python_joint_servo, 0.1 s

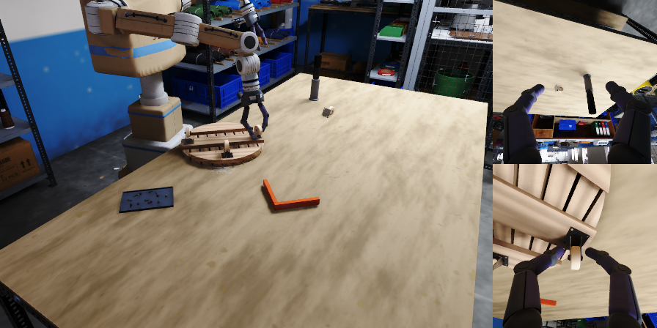R joints 88 0 -112 41 -70 1 82, 543 -195 58, 18 -14 -97, 61 79 1, 33, tips 0 -26 146, 0 24 146. L joints 130 41 -115 123 -71 0 80, 435 274 261, 42 0 -91, 0 100 0, 99, tips 0 58 146, 0 -58 147. Torso joints 482. Base. Camera 847 -1319 606, -25 82 -51, 96 29 0
right.servo_j([1.541, 0.003, -1.954, 0.722, -1.226, 0.016, 1.428])
right.gripper.move(0.033)
right.move_thumb(0.000, -0.026, 0.146)
right.move_index(0.000, 0.024, 0.146)
left.servo_j([2.272, 0.710, -2.012, 2.146, -1.236, -0.004, 1.398])
left.gripper.move(0.099)
left.move_thumb(0.000, 0.058, 0.146)
left.move_index(0.000, -0.058, 0.147)
torso.move(0.482)
base.move(0.000, 0.000, 0.000)

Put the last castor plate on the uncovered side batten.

right.servo_j([1.575, 0.024, -1.926, 0.777, -1.263, 0.004, 1.450])
right.gripper.move(0.039)
right.move_thumb(0.000, -0.029, 0.146)
right.move_index(0.000, 0.028, 0.146)
left.gripper.move(0.100)
